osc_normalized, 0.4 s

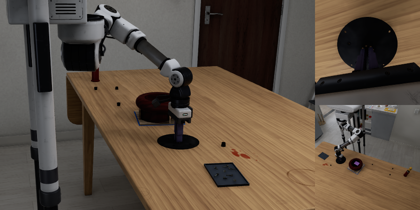R 597 86 775, 1 0 -100, 3 100 0, 7. Base. Camera 18 -1278 1347, 33 90 -29, 94 -33 3

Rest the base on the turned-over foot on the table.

[0.023, -0.015, 0.093, -0.002, 0.001, 0.020, 1.00, 0.000, 0.000, 0.000]
